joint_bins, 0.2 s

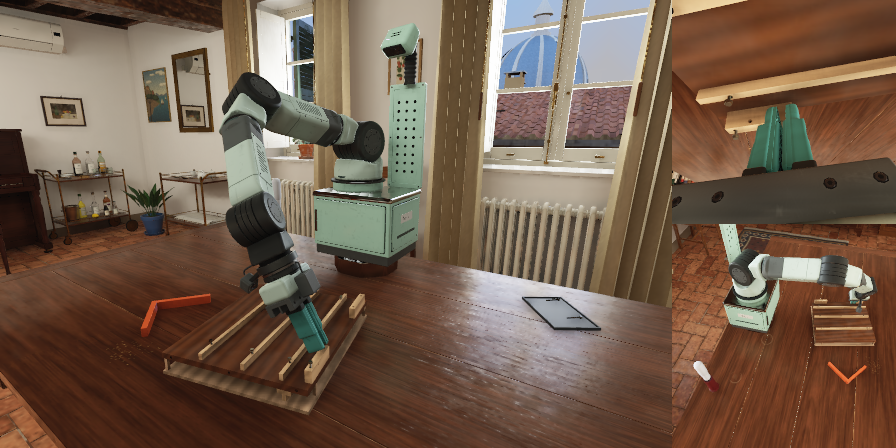R joints 13 72 44 85 -25 36 -78, 511 202 72, -10 45 -89, -97 -24 -2, 7. Camera 928 534 406, -80 -55 -24, -57 82 -1

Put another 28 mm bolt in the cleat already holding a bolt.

128 128 128 128 129 128 127 42
